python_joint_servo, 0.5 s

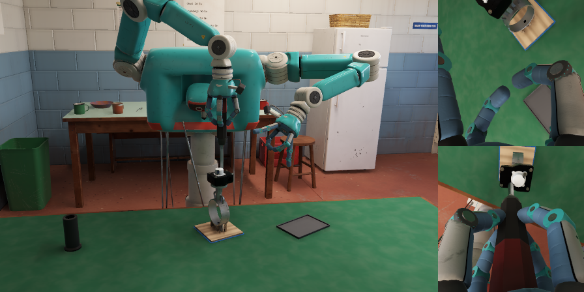R joints 133 19 -114 87 142 -59 172, 394 40 347, 0 1 -100, -26 -97 -1, 21, tips 0 -17 123, 18 0 123, 0 18 123, -16 0 123. L joints 57 87 -74 140 -111 30 -83, 358 201 247, 33 -60 -73, -91 -42 -7, 9, tips 0 11 111, 90 0 114, 0 -11 111, -90 0 114. Torso joints 510. Base. Camera 1522 -62 587, -96 8 -27, 8 100 1
right.servo_j([2.318, 0.326, -1.989, 1.516, 2.479, -1.033, 3.009])
right.gripper.move(0.021)
right.move_thumb(0.000, -0.017, 0.123)
right.move_index(0.018, 0.000, 0.123)
right.move_middle(0.000, 0.018, 0.123)
right.move_ring(-0.016, 0.000, 0.123)
left.servo_j([0.990, 1.519, -1.285, 2.437, -1.941, 0.520, -1.457])
left.gripper.move(0.009)
left.move_thumb(0.000, 0.011, 0.111)
left.move_index(0.090, 0.000, 0.114)
left.move_middle(0.000, -0.011, 0.111)
left.move_ring(-0.090, 0.000, 0.114)
torso.move(0.510)
base.move(0.000, 0.000, 0.000)

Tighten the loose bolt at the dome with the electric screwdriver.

right.servo_j([2.307, 0.349, -2.005, 1.411, 2.495, -1.118, 2.916])
right.gripper.move(0.006)
right.move_thumb(0.001, 0.005, 0.109)
right.move_index(-0.013, 0.000, 0.102)
right.move_middle(0.005, -0.013, 0.103)
right.move_ring(0.013, 0.001, 0.103)
left.servo_j([0.988, 1.521, -1.284, 2.439, -1.944, 0.519, -1.454])
left.move_thumb(0.000, 0.010, 0.111)
left.move_index(0.094, 0.000, 0.110)
left.move_ring(-0.094, 0.000, 0.110)
